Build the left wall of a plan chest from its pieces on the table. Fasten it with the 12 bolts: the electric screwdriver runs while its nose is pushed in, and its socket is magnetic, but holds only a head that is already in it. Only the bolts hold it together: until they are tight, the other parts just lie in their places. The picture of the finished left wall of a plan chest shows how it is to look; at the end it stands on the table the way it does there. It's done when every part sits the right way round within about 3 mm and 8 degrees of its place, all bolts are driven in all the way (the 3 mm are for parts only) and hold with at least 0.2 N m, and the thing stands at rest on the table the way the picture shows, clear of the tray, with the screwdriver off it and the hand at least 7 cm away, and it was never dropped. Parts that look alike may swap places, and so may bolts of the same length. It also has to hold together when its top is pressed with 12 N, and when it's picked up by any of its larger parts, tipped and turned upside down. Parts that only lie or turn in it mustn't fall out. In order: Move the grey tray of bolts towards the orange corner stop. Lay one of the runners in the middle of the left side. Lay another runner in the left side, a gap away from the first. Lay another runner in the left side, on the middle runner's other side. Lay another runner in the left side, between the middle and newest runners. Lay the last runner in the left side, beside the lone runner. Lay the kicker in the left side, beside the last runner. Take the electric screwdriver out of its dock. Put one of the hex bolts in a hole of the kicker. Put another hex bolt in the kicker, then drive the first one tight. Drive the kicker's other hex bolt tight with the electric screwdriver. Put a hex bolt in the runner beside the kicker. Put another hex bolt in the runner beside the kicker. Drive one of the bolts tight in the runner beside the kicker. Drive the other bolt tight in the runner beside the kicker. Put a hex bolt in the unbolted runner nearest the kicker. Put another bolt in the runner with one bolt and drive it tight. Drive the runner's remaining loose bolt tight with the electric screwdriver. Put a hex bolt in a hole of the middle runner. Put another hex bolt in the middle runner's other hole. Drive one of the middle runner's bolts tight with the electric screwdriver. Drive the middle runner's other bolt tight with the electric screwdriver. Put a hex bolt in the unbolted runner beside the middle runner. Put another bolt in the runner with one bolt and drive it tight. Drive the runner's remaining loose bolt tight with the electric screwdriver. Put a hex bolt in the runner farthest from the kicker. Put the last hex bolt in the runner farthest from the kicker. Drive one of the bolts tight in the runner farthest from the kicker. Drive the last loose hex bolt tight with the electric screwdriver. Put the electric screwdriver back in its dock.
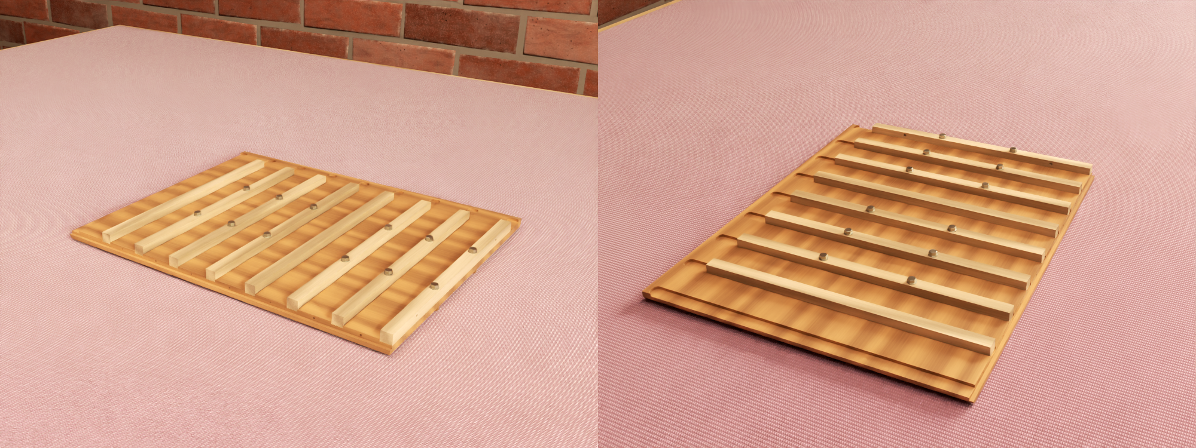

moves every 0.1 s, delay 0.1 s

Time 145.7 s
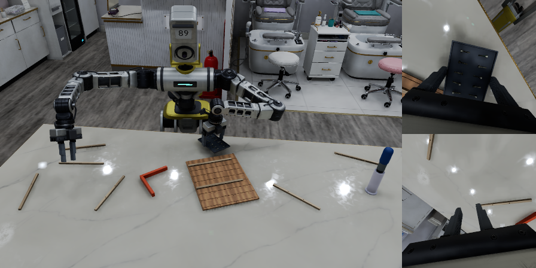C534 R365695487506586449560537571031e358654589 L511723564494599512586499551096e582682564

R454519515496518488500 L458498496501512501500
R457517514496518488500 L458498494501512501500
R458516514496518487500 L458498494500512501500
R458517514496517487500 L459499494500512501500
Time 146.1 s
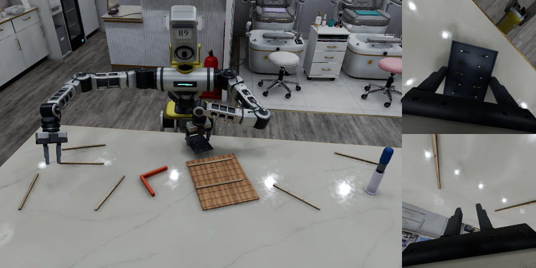C534 R348702493507582443581529551031e355659595 L495723562496599515593498536096e567684555

R458518516496517487500 L460499493501512500500
R460518517496516487500 L460498491501512500500
R463519517497514488500 L459497490501512501500
R467520514497513490500 L460497489501512501500
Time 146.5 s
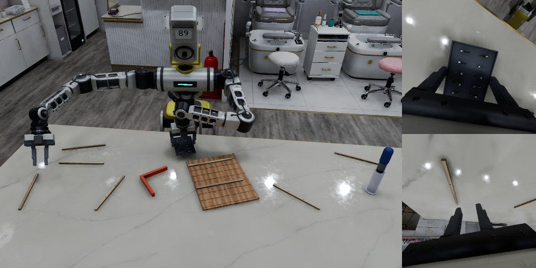C534 R327711500508577436596511524031e353663601 L475724558500598517599498515096e543683548

R474521509498510492500 L462498489501511501500
R482521506498506494500 L463499490501510501500
R491518503499503497500 L467500490500509502500
R497515501500502499500 L472501491500508501500
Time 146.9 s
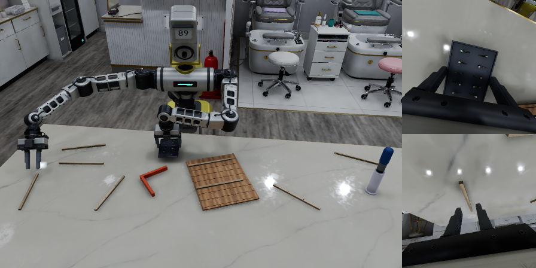C534 R317720504508574433599500512031e354667599 L458725554502598520600498498096e527681548

R500510499 L477501491500506501500
R499507500 L481502492500505501500
L486502493500504501500
L491503496
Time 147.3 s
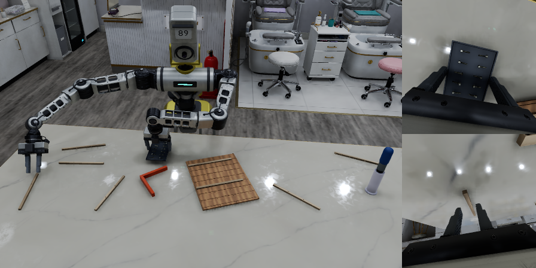C534 R317724504507574433599499510031e354668598 L448727550503598520599500489096e517680549

L495504498500501500500
L498504499
L500501499
L500499500
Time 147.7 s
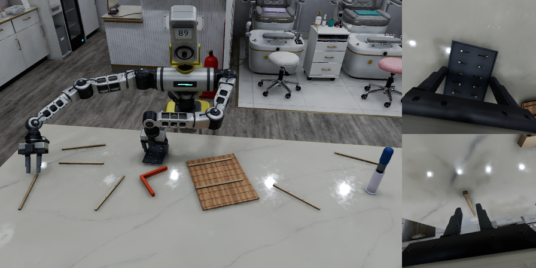C534 R317724504507574433599499510031e354668598 L446729550503598520599500487096e516680550

L500498500
L500498500
hold
hold
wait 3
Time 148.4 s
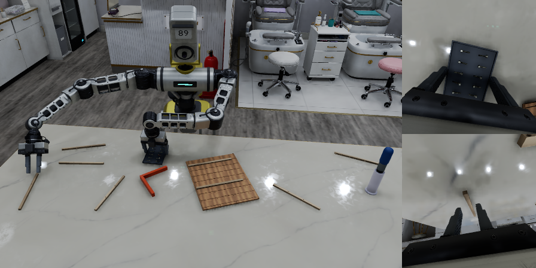C534 R317724504507574433599499510031e354668598 L446730549503598520599500487096e516681550

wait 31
L500498500
L500500499499500500500
L500501499
L500501500
L500501501
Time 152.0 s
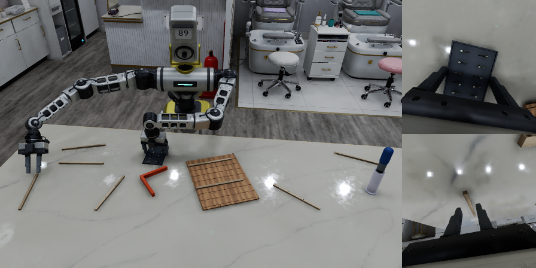C534 R317724504507574433599499510031e354668598 L446731549503598519599500487096e516681550

L500501501
R500500500 L501501501
hold
L501501501500500500500
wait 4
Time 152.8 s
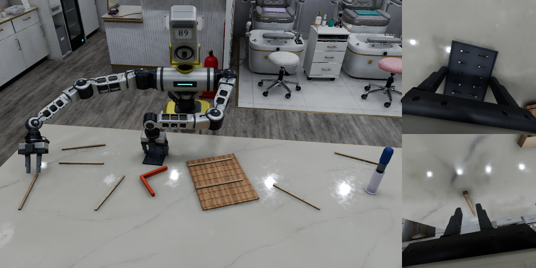C534 R317724504507574433599499510031e354668598 L446731549502598519599500487096e516681550

hold
hold
hold
hold
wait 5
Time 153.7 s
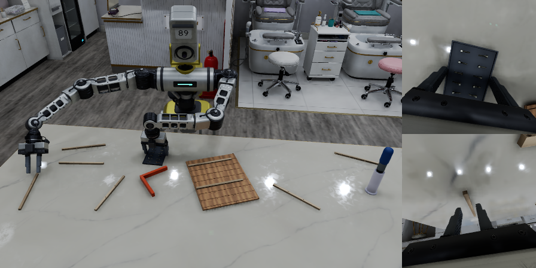C534 R317724504507574433599499510031e354668598 L446731549503598519599500487096e516681550

hold
hold
hold
hold
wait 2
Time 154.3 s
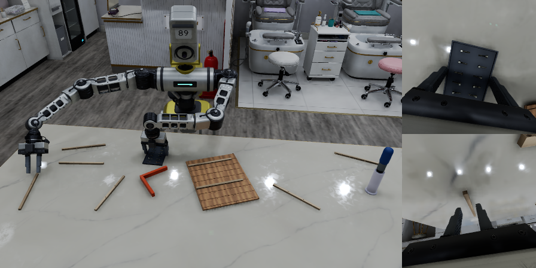C534 R317724504507574433599499510031e354668598 L446731549503598519599500487096e516681550

hold
hold
hold
hold
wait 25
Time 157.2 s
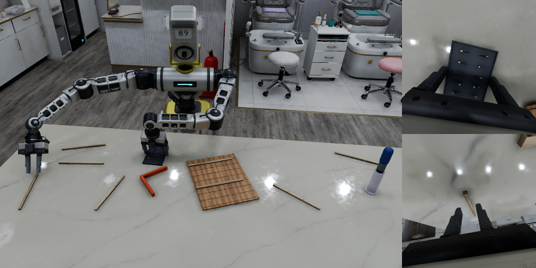C534 R317724504507574433599499510031e354668598 L446731549502598519599500488096e516681550

hold
hold
hold
hold
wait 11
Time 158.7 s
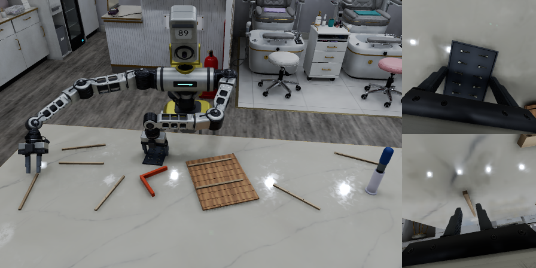C534 R317724504507574433599499510031e354668598 L446731549502598519599500487096e516681550

hold
hold
hold
hold
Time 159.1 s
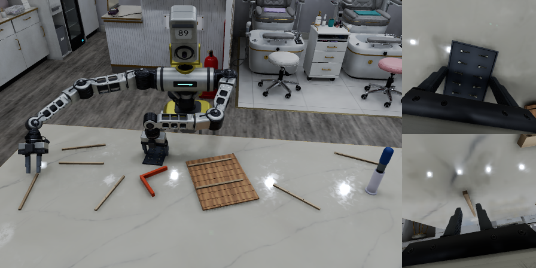C534 R317724504507574433599499510031e354668598 L446732549502598519599500487096e516682550

hold
hold
hold
hold
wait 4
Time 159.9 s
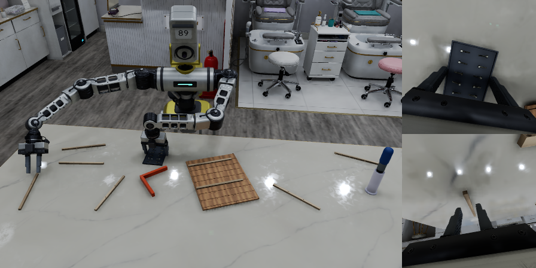C534 R317724504507574433599499510031e354668598 L446732549502598519599500487096e516682550

hold
hold
hold
hold
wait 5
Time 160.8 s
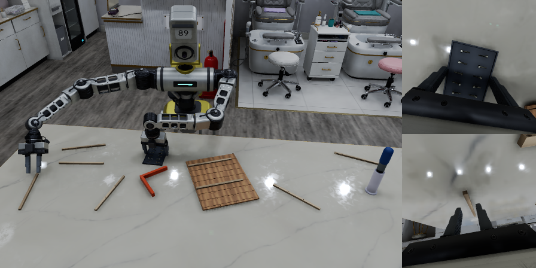C534 R317724504507574433599499510031e354668598 L446732549502598519599500487096e516682550

hold
hold
hold
hold
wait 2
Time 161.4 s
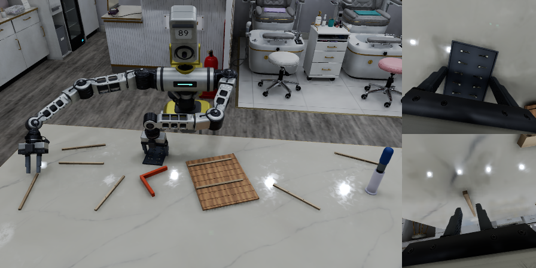C534 R317724504507574433599499510031e354668598 L446732549502598519599500487096e516682550

hold
hold
hold
hold
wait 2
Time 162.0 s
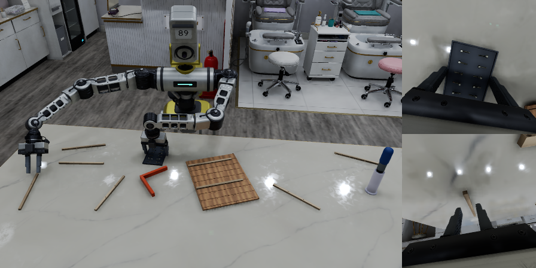C534 R317724504507574433599499510031e354668598 L446732549502598519599500487096e516682550

hold
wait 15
R500500500
R500502500
R501505501
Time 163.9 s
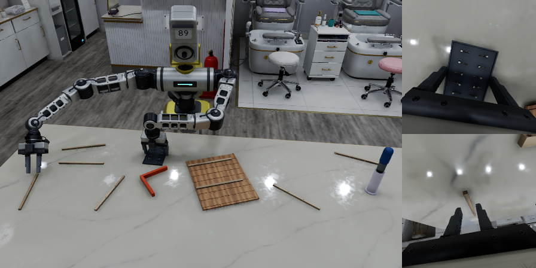C534 R317725504507574433599499510031e354668598 L446732549502598519599500487096e516682550

R501509501 L500500500
R501511501
R501510500
R500507500
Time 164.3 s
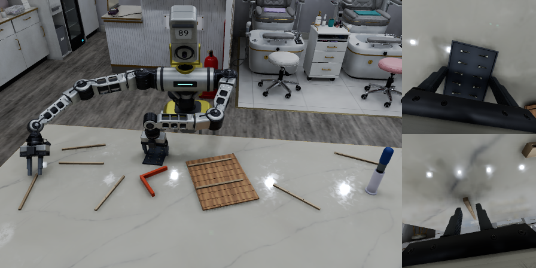C534 R317729504507574433599499510031e354669597 L446732549502598519599500487096e516682550

R499505500
R499503500500500500468 L500503501500500500514
hold
hold
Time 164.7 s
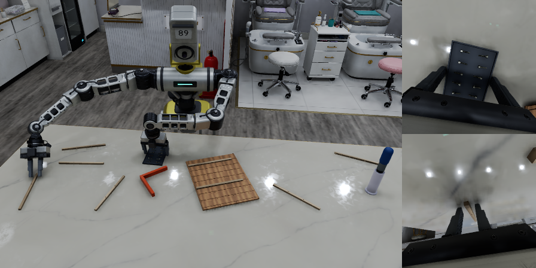C534 R317730504508574433599499511008e355670596 L447732550502598519599500487109e516682550

L500502500
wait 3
R500498500 L499499500
R500494500 L499495500
R500486500 L499488500
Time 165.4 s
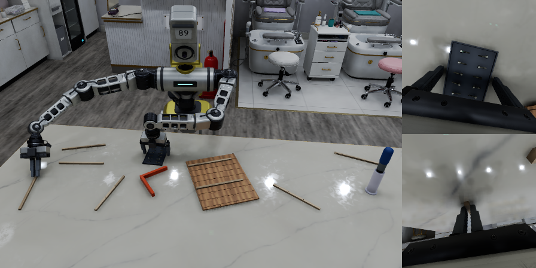C534 R317730504507574433599500511008e354669597 L446731550502598519599500487110e516681550

R502479499499498501500 L500481499499498500500
R509475498499495502500 L502476497497495499500
R516473498499493503500 L504474494494491498500e504477495
R524471497499489505500 L506473492491487497500
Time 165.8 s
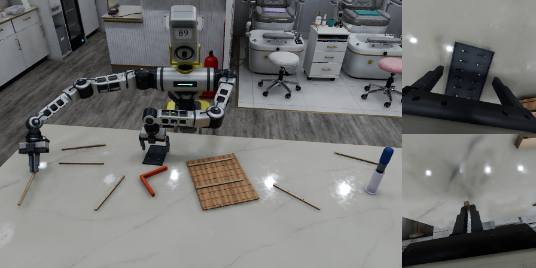C534 R319721504509573433599502515008e353666601 L447723549502599516600499493110e517675549

R531472495498485507500 L508474488488483497460e506474496
R539476493497482509500 L508477485486479498460
R545478493497480510500 L509479483484477498460e506475498
R548480493497479510500e499502506 L510479482483476499460e507469499
